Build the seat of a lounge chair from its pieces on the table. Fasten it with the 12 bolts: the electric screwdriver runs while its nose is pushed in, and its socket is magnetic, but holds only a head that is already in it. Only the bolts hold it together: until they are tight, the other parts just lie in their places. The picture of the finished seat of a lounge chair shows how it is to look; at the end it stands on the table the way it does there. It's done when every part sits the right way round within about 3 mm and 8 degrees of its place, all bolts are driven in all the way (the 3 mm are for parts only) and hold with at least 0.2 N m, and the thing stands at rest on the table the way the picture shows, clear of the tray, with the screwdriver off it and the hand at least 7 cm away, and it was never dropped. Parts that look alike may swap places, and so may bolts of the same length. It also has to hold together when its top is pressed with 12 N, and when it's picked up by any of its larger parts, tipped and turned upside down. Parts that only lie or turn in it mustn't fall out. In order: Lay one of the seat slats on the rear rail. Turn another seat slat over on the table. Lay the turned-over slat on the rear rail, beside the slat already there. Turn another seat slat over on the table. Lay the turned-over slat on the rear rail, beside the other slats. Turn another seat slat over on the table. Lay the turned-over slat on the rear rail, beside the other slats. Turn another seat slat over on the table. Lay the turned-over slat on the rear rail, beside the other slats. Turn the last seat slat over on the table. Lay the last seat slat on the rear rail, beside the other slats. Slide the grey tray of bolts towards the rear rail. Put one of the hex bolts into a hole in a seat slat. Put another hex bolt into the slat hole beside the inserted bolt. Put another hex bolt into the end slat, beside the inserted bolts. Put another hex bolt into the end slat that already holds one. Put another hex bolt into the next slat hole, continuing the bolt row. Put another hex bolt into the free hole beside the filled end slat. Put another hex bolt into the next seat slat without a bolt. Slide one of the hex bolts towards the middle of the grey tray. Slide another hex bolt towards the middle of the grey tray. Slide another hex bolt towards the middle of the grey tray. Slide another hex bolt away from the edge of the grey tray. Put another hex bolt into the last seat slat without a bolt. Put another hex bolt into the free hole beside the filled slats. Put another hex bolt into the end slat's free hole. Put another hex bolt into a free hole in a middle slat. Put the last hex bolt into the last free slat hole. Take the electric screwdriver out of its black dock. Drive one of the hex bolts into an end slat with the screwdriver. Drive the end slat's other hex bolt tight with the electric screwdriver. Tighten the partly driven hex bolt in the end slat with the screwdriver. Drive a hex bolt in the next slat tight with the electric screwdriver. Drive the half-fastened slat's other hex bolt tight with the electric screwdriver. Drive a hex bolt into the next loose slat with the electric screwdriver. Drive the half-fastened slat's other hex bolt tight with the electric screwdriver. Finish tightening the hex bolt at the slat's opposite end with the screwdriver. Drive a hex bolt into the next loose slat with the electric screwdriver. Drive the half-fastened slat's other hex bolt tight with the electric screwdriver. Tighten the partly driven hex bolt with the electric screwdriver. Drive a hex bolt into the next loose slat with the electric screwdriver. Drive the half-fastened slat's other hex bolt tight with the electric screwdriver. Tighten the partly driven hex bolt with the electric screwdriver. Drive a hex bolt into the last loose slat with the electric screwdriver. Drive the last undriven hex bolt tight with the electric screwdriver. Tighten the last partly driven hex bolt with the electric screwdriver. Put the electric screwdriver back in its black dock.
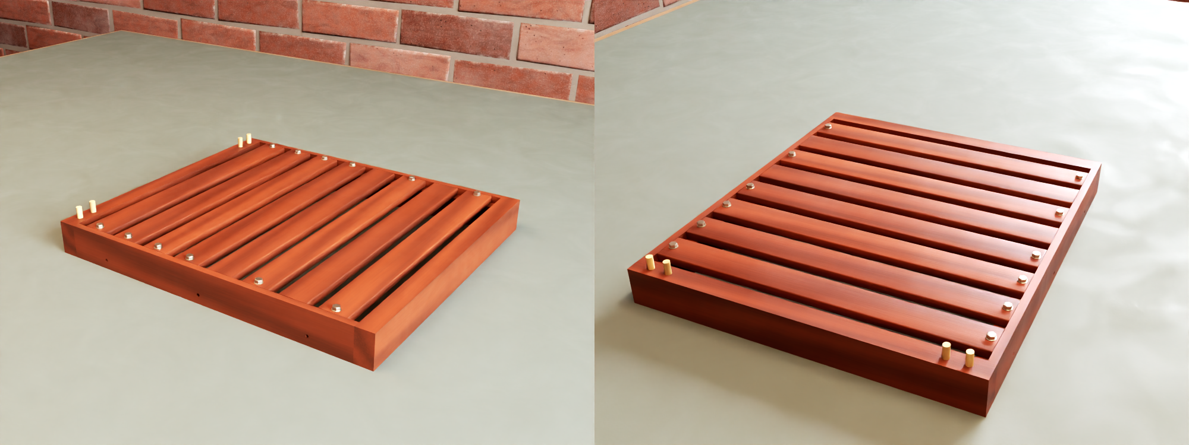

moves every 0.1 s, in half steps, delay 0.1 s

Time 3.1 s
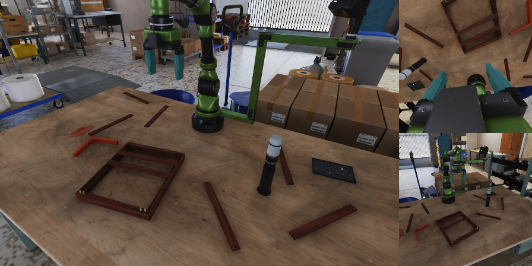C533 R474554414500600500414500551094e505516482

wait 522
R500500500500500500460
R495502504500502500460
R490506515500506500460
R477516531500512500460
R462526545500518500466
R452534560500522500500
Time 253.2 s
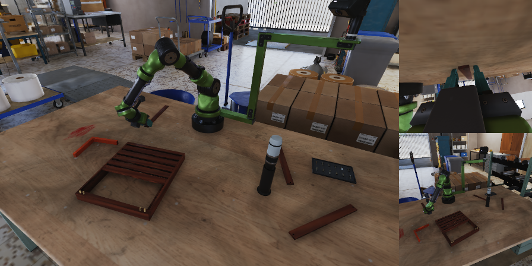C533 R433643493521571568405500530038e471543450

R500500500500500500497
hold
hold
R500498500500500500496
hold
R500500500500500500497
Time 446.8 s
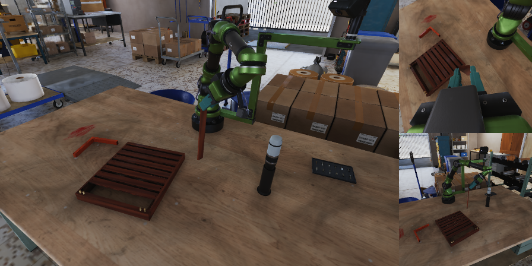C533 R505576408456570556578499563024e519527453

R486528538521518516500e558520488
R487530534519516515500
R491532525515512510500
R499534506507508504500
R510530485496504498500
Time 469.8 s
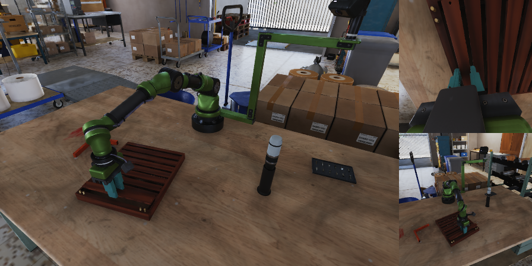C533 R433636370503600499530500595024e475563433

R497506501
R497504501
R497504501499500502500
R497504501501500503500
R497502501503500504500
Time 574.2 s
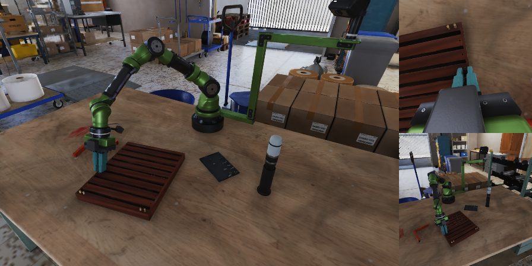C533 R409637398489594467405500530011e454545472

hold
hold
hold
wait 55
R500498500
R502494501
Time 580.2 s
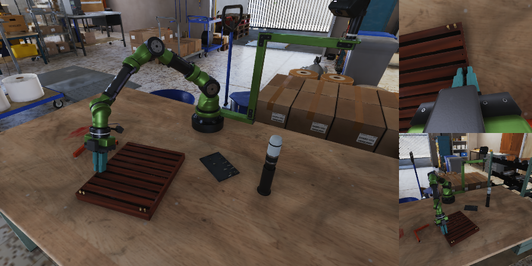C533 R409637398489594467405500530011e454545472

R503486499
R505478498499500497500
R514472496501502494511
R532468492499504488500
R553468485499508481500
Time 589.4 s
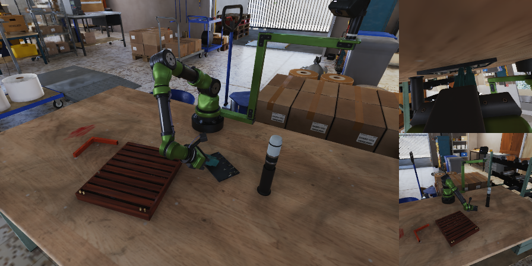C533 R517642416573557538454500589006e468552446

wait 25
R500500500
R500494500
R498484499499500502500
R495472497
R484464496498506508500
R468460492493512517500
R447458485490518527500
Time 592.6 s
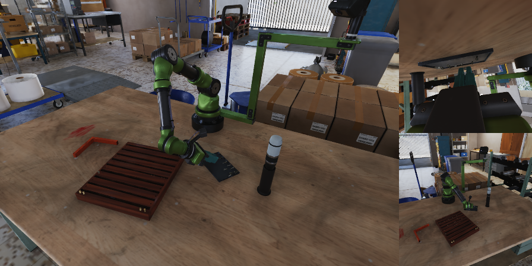C533 R515637415572560535456500590006e469546449

R427458479487522536500
R412464473488526544500
R400474471490528544500
R393482470491526543500
R394486469493526544500
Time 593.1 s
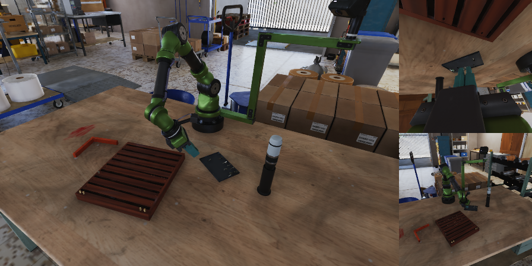C533 R494627409551585514477498597006e478531461

R396490465494524540500
R396494461496522537500
R395498460499522536500e492514482
R392500460500520534500
R389502466500518530500
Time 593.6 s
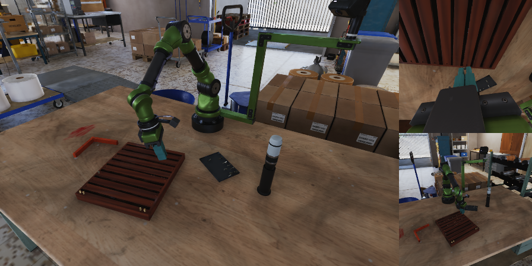C533 R465624399518598502501498600006e481530461

R391502471501516528500
R395506476503516529500
R397510477504516527500
R399514480504514527500
R401518486503514524500
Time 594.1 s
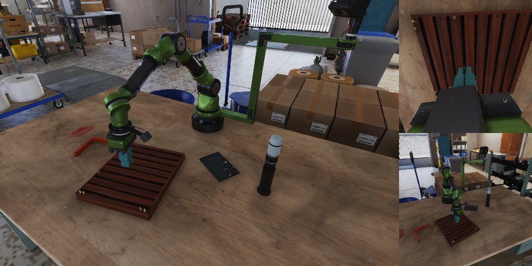C533 R435625391492600503518499598006e476539451

R406518489504512522500
R414516491504510518500
R436514493502508513500
R459512496502506510500
R479508498
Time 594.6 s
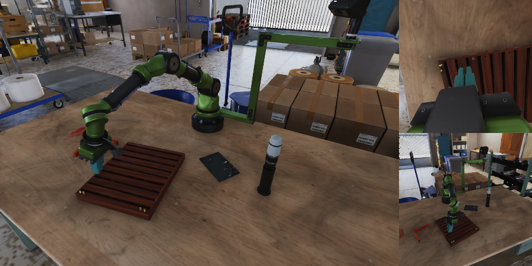C533 R411628388474596508529500596006e471552443

hold
R498502499
hold
hold
hold
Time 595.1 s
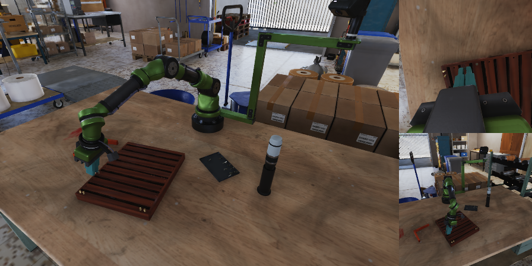C533 R408630388472596509530500595006e470554442

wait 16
R500504500
R498512499
R496520498
R497522496
R499520497
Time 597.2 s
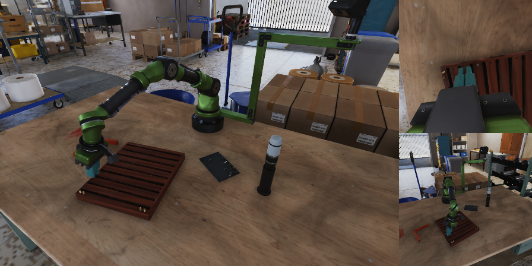C533 R407633387472596509530500595006e469556441

R501514498
R500510500
R500506500
R500504500
R502504501
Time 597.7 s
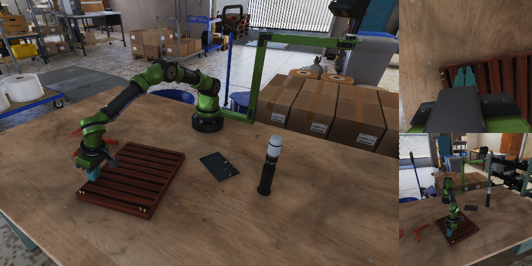C533 R407636387472596509530500595006e469557441

hold
R501502498
hold
R500502500
R500502500
R502504501
hold
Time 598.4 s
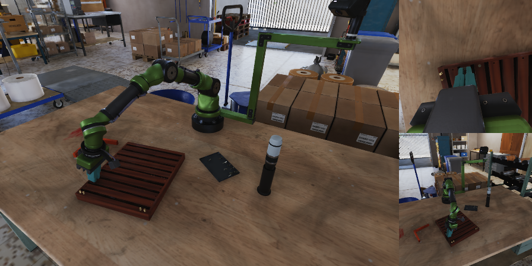C533 R408636387472596509530500595006e469558440

R500506500
hold
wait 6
R499504502
R499502502
R499500502
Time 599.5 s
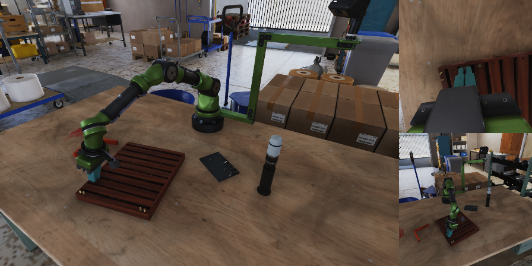C533 R408636387472596509530500595006e469558440

R498496499
R498494499
hold
hold
hold
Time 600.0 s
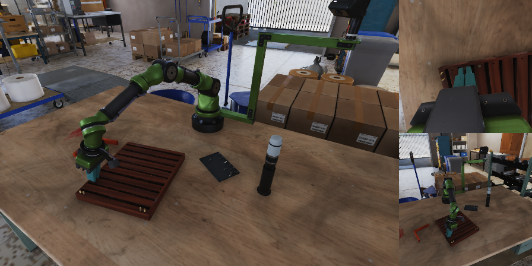C533 R407636387472596509530500595006e469558440

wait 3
R500502500
R502504501
R502506501
R501504498
R500504500
hold
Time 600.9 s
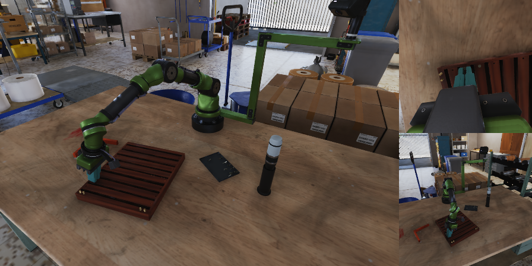C533 R408637387472596509530500595006e469558440

hold
R500500500
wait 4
R500500500500500500514
R500500500500500500505
hold
hold
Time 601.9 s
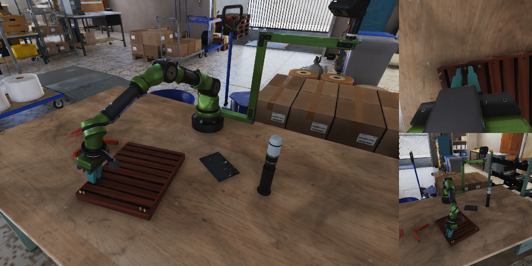C533 R408637387472596509530500595020e469558440

hold
hold
hold
hold
hold
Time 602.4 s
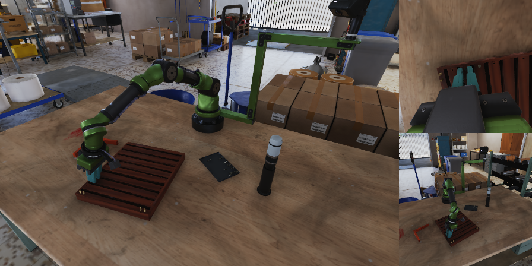C533 R408637387472596509530500595011e469558440

hold
hold
hold
hold
hold
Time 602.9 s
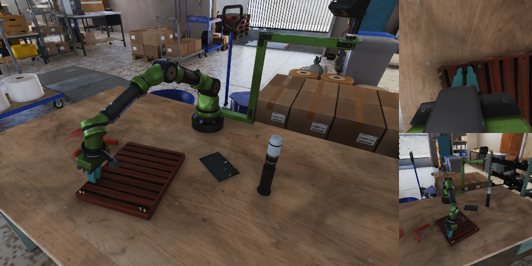C533 R408637387472596509530500595011e469558440

hold
hold
hold
hold
hold
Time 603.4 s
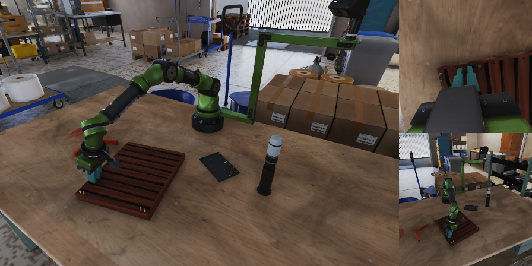C533 R408637387472596509530500595011e469558440

hold
hold
hold
hold
hold
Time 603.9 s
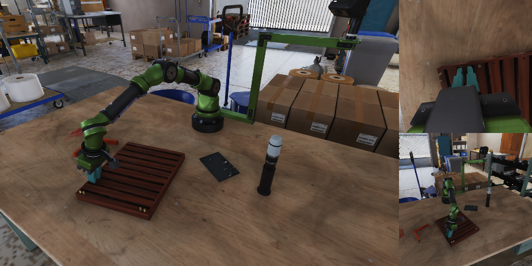C533 R408637387472596509530500595011e469558440

hold
hold
hold
hold
hold
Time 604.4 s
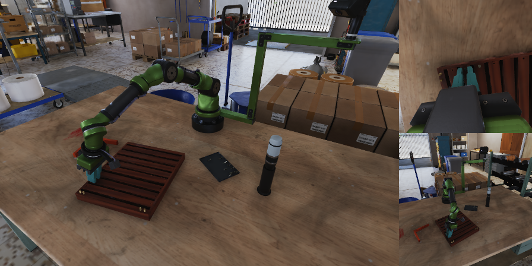C533 R408637387472596509530500595011e469558440

hold
R500496500
R501488498
R504480497
R511474497499498497511
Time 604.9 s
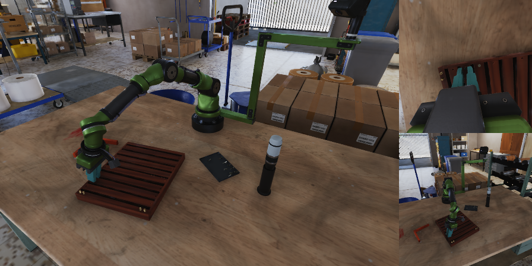C533 R408635387472596509530500595011e469557440

R529470493498496492500
R550470488497492489500
R575476483495488484500
R591482483493486478500
R601488481494484474500e509468521
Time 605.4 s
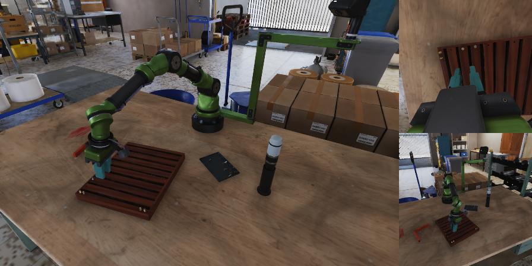C533 R421628384482598503523501597022e473550443

R605492481494484472500
R604494483495484470500
R605496486495482470500
R608498494495482470500
R610500502498482470500
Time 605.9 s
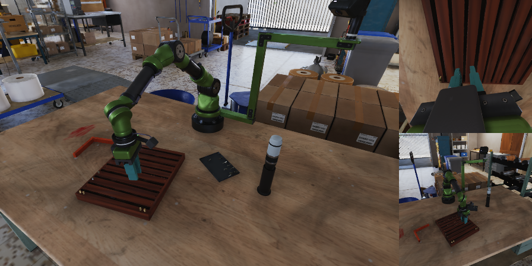C533 R451626380508600497507502600022e476543447

R610502507501482469500
R609506508501480469500
R608506515501480469500
R605502520504482468500
R602502525506480467500e488506501
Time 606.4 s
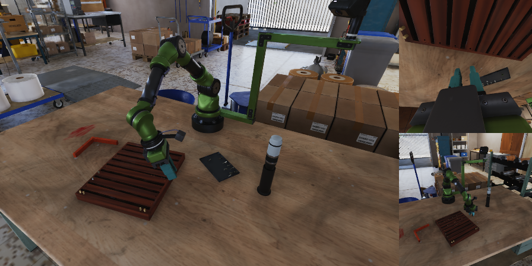C533 R481627382537593502489502599022e477540449

R601506531506480467500
R602512539508480468500
R601516545511478467500
R594518553511478467500
R584520559512480468500
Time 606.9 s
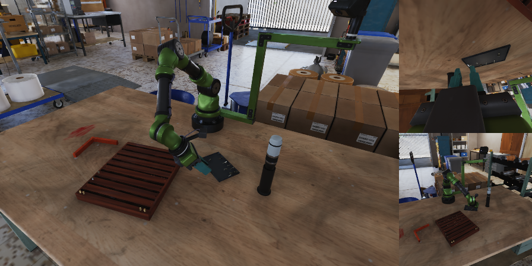C533 R510630393562576519469501595022e475543447

R573520555513482471500
R560518545510482476500
R541514533508488484500
R526510523506492489500
R514504512
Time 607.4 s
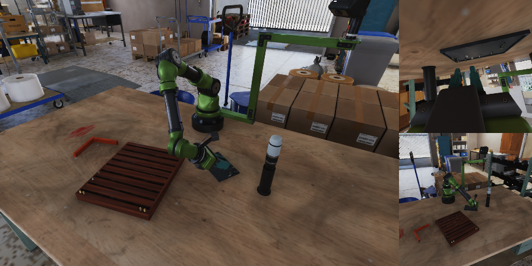C533 R526635405572559536456500590022e473550443

hold
R500500500
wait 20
R500500500500500500489
R500504500
R499508502
R500512504
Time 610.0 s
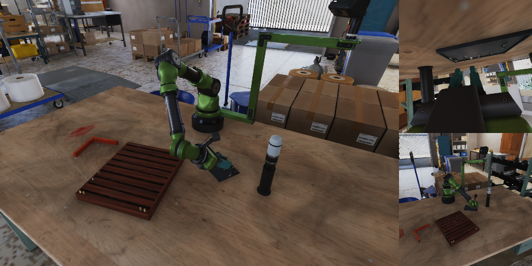C533 R527636406573558537455500589022e472551442

R499516506
R498518504
R496518503e488516496
R497516501
R500512500
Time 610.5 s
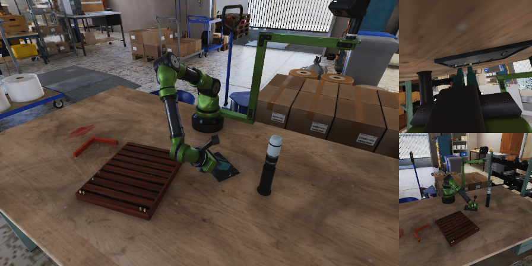C533 R527640407573558537455500589011e471554441

R500510500
R500508500
R502506501
R502504501
hold
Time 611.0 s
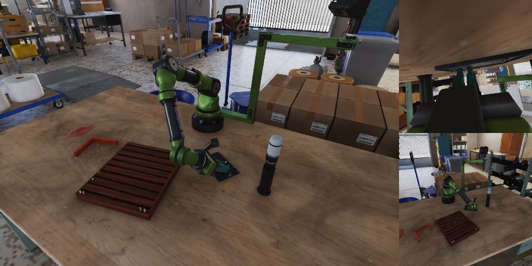C533 R527642407573558537455500589011e470556441

R500504500500500500489
hold
hold
hold
hold
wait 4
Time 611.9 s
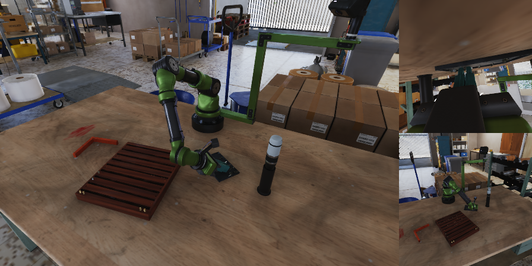C533 R527642407573557537455500589006e470556440

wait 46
R499500502
R496492503
R496480500
R493468496498502504500
R475462491494508511500
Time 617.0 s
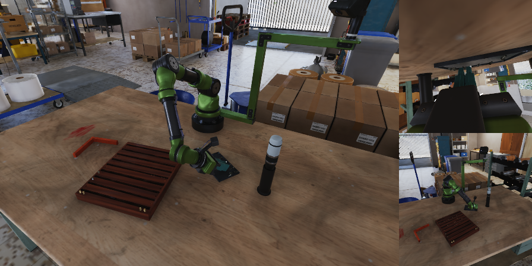C533 R526640408573558537455500589006e470554441

R456458488493512517500
R436460484490518527500
R418466479487522534500
R407472475487524536500
R401478470488526539500
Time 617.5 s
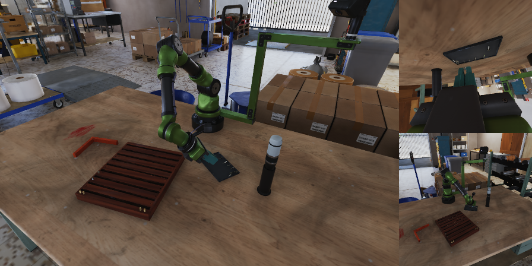C533 R512630404564574521468500595006e474539453

R400482467490524540500
R399486464493522539500
R397488463495522536500
R394492464496522534500
R391494467498520533500
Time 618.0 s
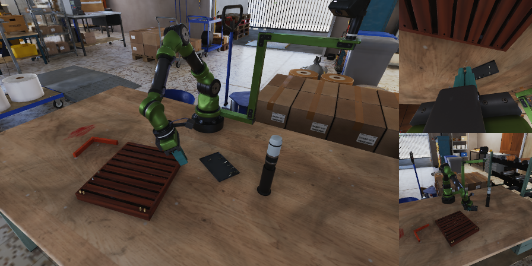C533 R484625394535593503490501600006e480532458

R390498468499518531500
R391500471500518530500
R392502474501518528500e485526476
R393506475504516527500
R394510477504514527500
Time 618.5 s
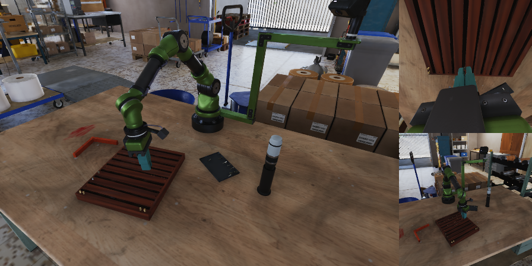C533 R453624386507600498509501600006e478537452

R395510480503514524500
R395512485504514522500
R397516488506514523500
R400518492506514523500
R410518495506512519500
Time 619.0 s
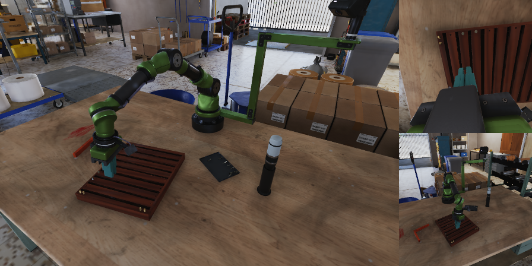C533 R424626381484599504523500597006e473550442

R422516497504508514500
R445512498503506511500
R465508497502504508500
R486504497
R496502500
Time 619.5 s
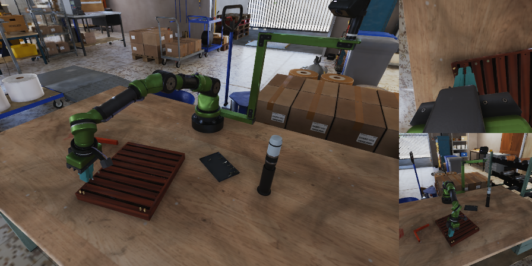C533 R405630380472596509530500595006e468567436

hold
hold
hold
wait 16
R499506497
R498516495
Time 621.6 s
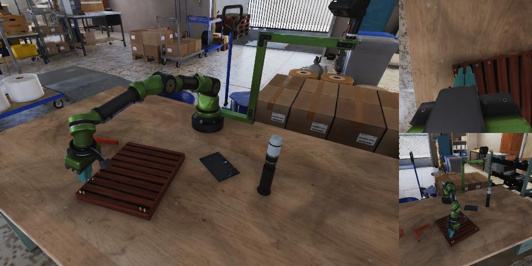C533 R405630380472596509530500595006e468568436

R500522496
R501524498
R501520498
R502514501
R502508501
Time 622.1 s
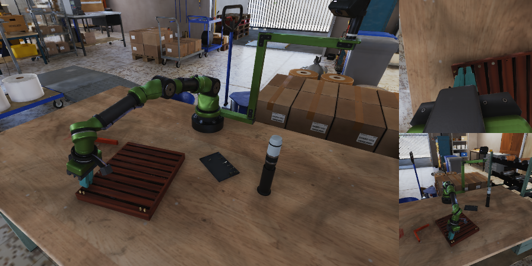C533 R405635379472596509530500595006e467571435

hold
R500502500
hold
R500502500
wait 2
R502502501
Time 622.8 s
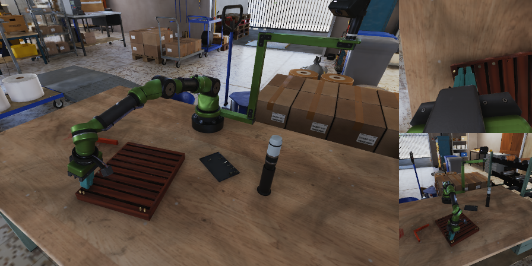C533 R405636379472596509530500595006e467571435

hold
R501502498
R499502497
R500504500
hold
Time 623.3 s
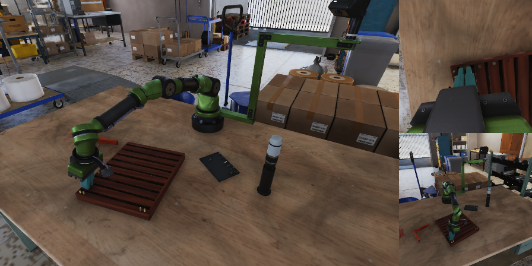C533 R405637379472595509530500595006e467571435

hold
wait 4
R500500500500500500514
R500500500500500500505
hold
hold
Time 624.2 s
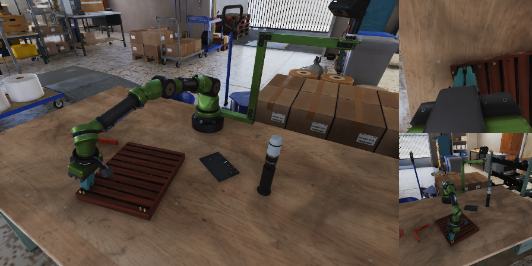C533 R405637379472596509530500595015e467571435

hold
hold
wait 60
R500496500
R500490500
R504480502
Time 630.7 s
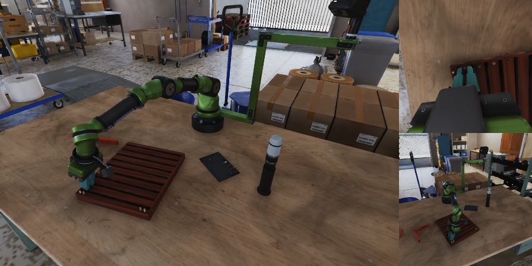C533 R405637379472596509530500595011e467571435

R507470504498500499511
R522464505497498496500
R543462509498496492500
R566462513497492489500
R585466516496490486500e526414541
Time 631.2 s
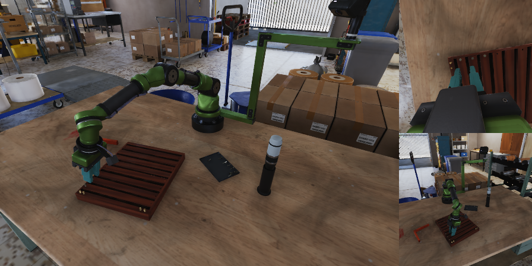C533 R412628381476597507528501596022e470560438

R593472520494490486500
R595478526495490484500
R598484532496490482500
R600486533495490479500
R602486539495488479500
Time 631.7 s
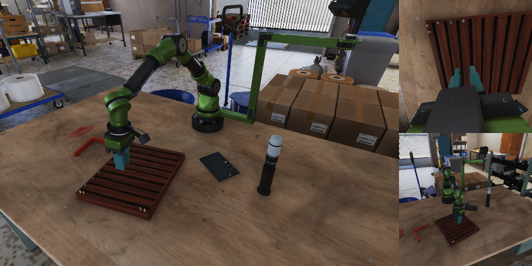C533 R439621388490599500518502598022e478538451

R603488546497488480500
R601490545498488478500
R599490539497486476500
R598492541498484474500
R601494545499484472500
